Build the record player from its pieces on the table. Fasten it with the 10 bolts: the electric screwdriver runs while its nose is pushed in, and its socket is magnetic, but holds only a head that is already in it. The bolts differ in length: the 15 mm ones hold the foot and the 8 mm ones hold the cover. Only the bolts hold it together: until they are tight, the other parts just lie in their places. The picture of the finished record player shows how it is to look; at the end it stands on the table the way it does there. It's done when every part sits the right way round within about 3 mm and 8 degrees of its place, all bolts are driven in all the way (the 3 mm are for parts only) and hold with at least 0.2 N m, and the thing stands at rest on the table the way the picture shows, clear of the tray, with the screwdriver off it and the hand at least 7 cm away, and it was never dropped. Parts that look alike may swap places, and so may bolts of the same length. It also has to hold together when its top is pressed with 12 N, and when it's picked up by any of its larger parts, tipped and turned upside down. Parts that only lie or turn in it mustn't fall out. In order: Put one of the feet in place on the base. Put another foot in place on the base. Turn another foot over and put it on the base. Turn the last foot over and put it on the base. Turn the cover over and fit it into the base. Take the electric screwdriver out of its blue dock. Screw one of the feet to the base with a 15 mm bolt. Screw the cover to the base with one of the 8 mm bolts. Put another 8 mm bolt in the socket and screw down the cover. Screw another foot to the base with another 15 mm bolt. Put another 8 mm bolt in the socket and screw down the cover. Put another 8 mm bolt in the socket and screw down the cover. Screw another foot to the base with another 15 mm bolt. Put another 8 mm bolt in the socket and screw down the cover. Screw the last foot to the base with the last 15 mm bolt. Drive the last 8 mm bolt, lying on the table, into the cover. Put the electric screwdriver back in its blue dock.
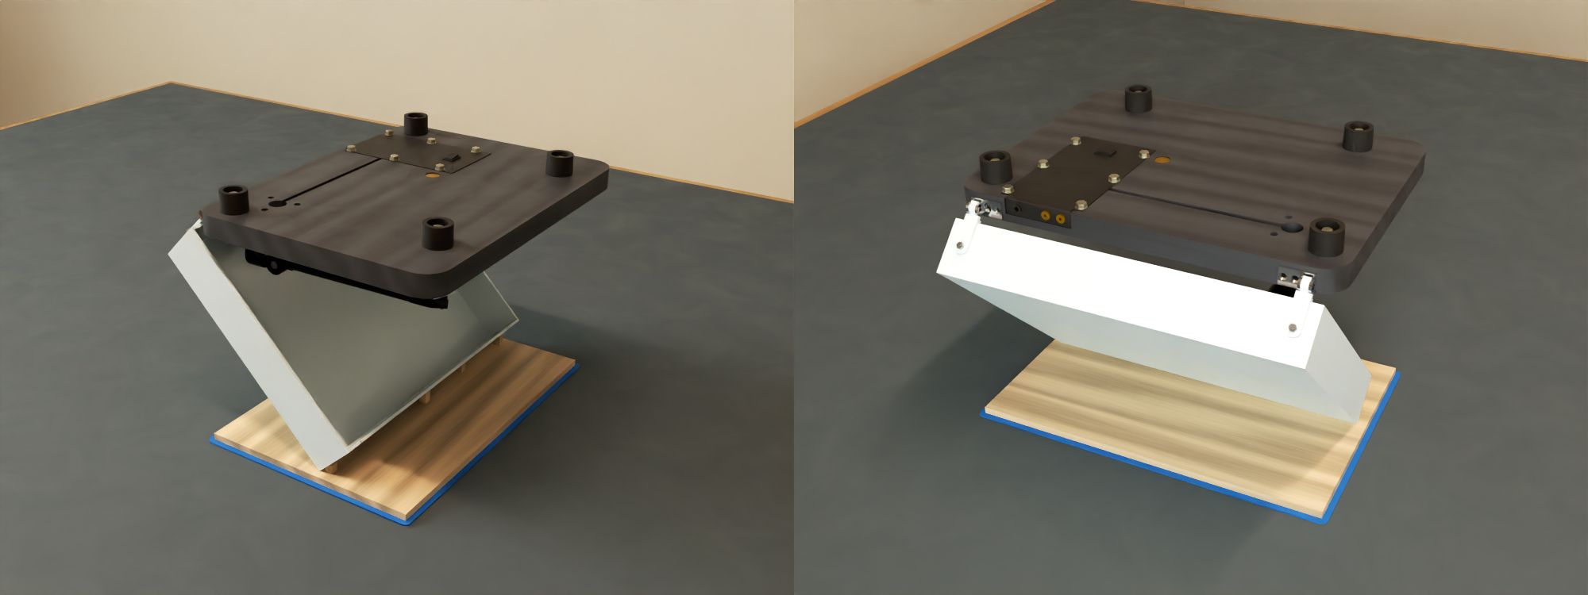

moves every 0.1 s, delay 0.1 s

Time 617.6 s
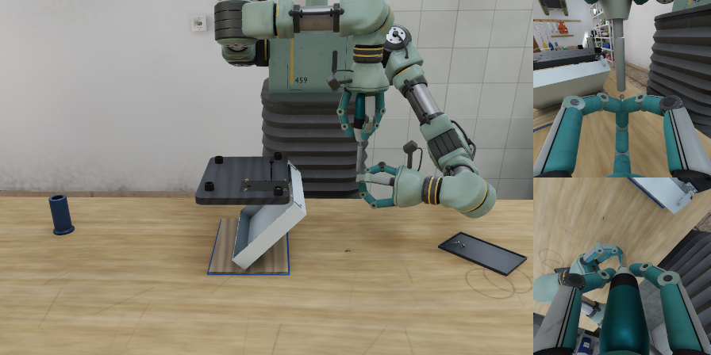C522 R552569489501600500498500600023t500482646i522507647m487510646e483512507 L551598489415508553544454577000t500508631i507496631m494496631e616593527

hold
hold
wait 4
R499498501500497500500
R499498501500492499500
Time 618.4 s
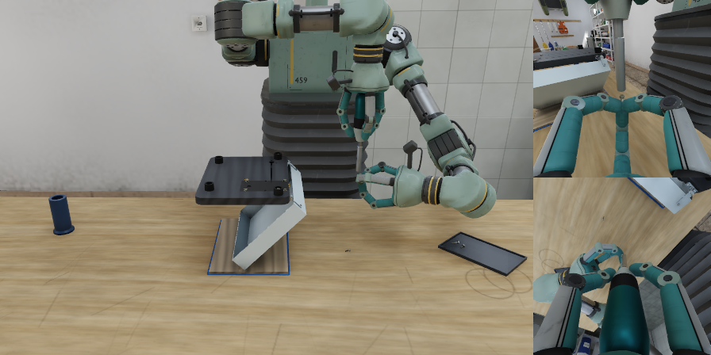C522 R552569489501600500498500600023t500482646i522507647m487511646e483512507 L551598489415508553544454577000t500508631i507496631m494496631e616593527

R500498501500486499500
R500499501500483499500i464482475
R500499501500481499500
R500499500500481499500
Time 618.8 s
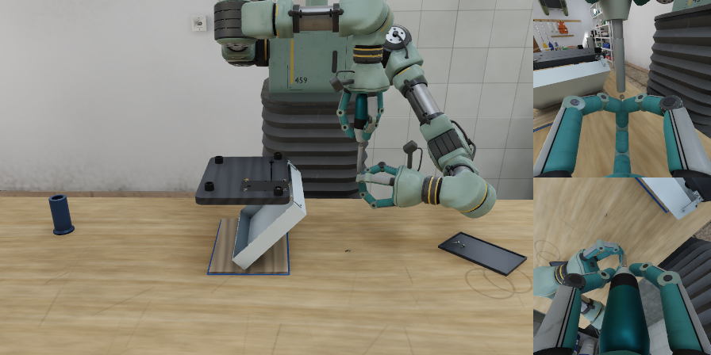C522 R553569488502600500482500598023t500482646i522507647m487511646e483512507 L551598489415508553544454577000t500508631i507496631m494496631e616593527

R500498500501481499500
R500498500501483499500m530482475
R500499501501484499500
R500500502500485499500
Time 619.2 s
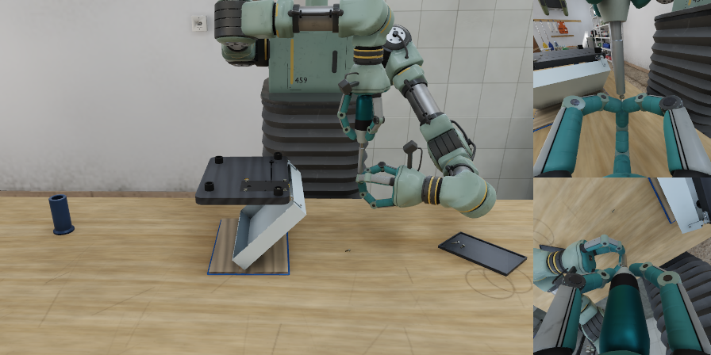C522 R553569488503600502461499592023t500482646i522507647m487511646e483512507 L551598489415508553544454577000t500508631i507496631m494496631e616593527

R499501502500485500500
R499501501500484500500
R499500501500495500500
R499499501499518500500
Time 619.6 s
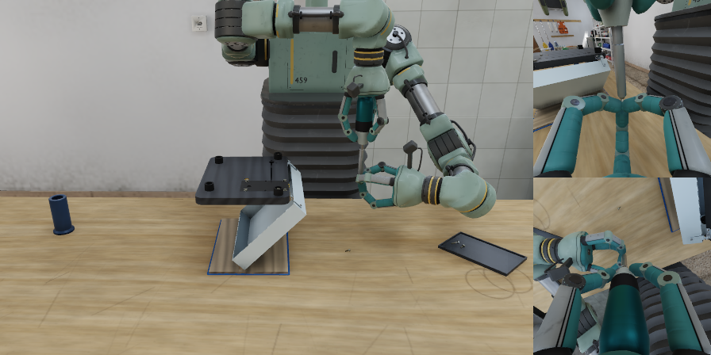C522 R553570488503600503445499583023t500482646i522507647m487511646e484512507 L551598489415508553544454577000t500508631i507496631m494496631e616593527

R498499502498541501500
R499499502498554501500e500511498
R500498502498557501500
R501498502498558501500
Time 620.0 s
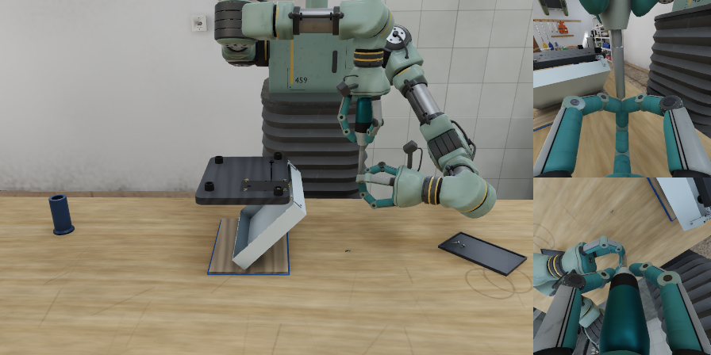C522 R553571488502600500486500599023t500482646i522507647m487511646e483514506 L551598489415508553544454577000t500508631i507496631m494496631e616593527

R501498501498558502500
R501499500498558503500
R500499500498558504500
R500500500498556504500
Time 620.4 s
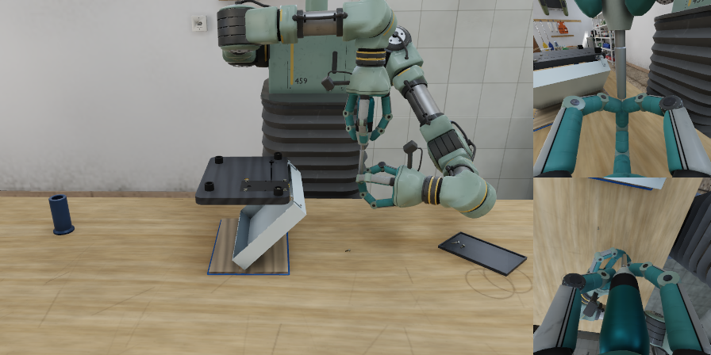C522 R554571487497600497560504580023t500482646i522507647m487511646e486516506 L551598489415508553544454577000t500508631i507496631m494496631e616593527

R500499501498548503500
R500499500499534503500
R500498501500515502500i464483475
R500497501501495501500
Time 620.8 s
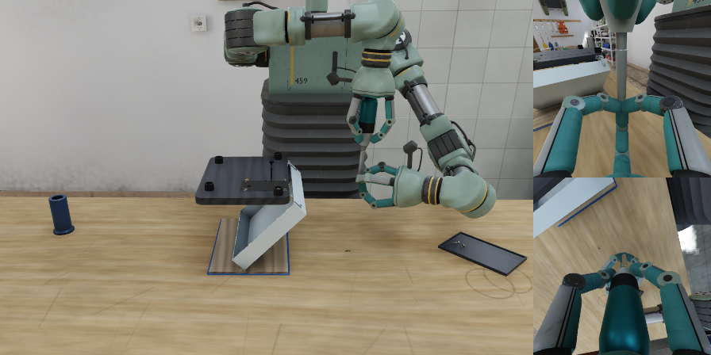C522 R554571487492600498589508545023t500482646i522507647m487511646e490516506 L551598489415508553544454577000t500508631i507496631m494496631e616593527

R499496502501480499500
R499495501502473499500
R498496501502466498500
R499497501503457498500e496499500
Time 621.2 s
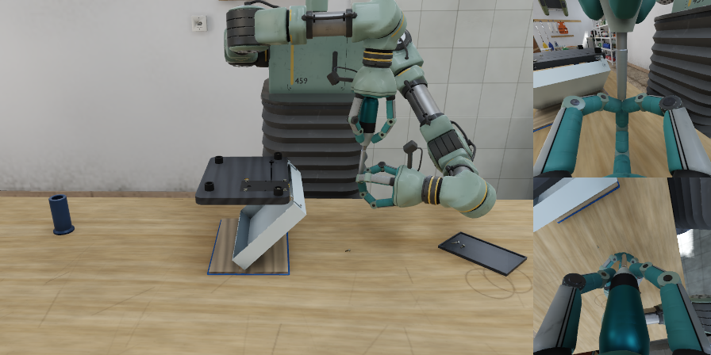C522 R554571487494600498577506564023t500482646i522507647m487511646e489515506 L551598489415508553544454577000t500508631i507496631m494496631e616593527

R499499502504449498500
R499499501504444498500
R499499501504442497500
R498499501504442497500
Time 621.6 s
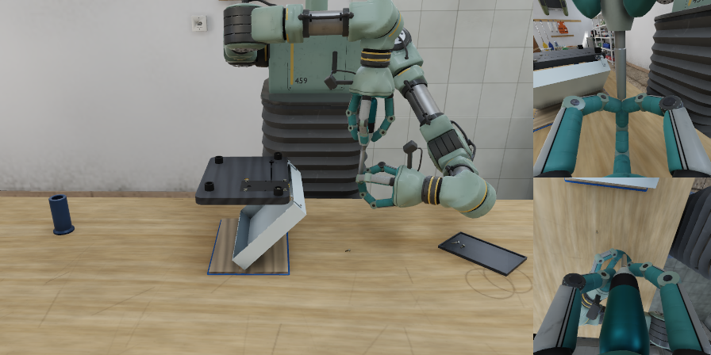C522 R554571487497600500527501596023t500482646i522507647m487511646e488514507 L551598489415508553544454577000t500508631i507496631m494496631e616593527

R498498501504442497500
R498498501504442497500
R499498501504443497500
R499498501504445497500
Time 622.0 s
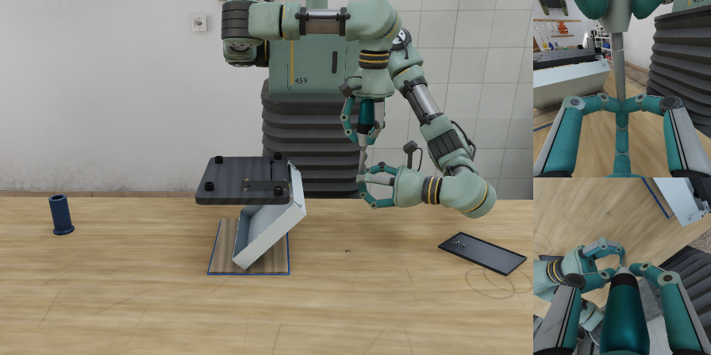C522 R554571487499600504459496591023t500482646i522507647m487511646e487512507 L551598489415508553544454577000t500508631i507496631m494496631e616593527

R500498501504448498500
R499498501503452498500m529481475
R500499501502460498500
R499499502502469498500
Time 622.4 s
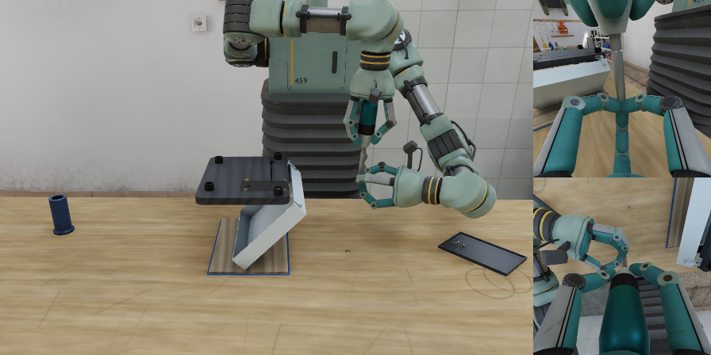C522 R554571487498600508414494551023t500482646i522507647m487511646e489510508 L551598489415508553544454577000t500508631i507496631m494496631e616593527

R499498502501480499500
R499496502501490499500t500525486
R499493501
R499490501
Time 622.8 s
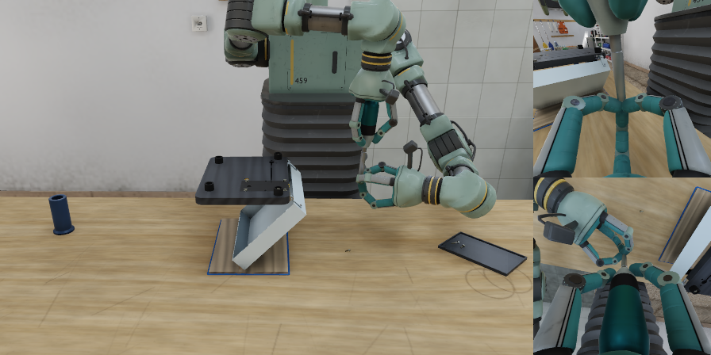C522 R554571488497600509405495530023t500482646i522507647m487510646e490509508 L551598489415508553544454577000t500508631i507496631m494496631e616593527

R498487501t500525485
R498485502
R498487502
R499491502m530482475 Lt500497498i496503497m503502498
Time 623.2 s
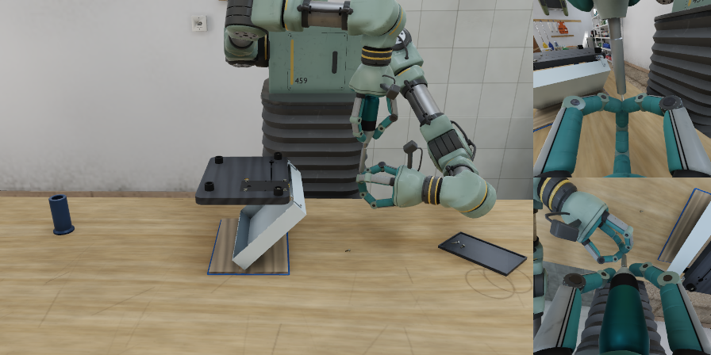C522 R554567487498600509405495530023t500482646i522507647m487510646e490506509 L551598489415508553544454577000t500508631i507496631m494496631e616593527

R499498501 Li495503497m504502497
Lt500496498m505503497
Li494503496
Lt500496498
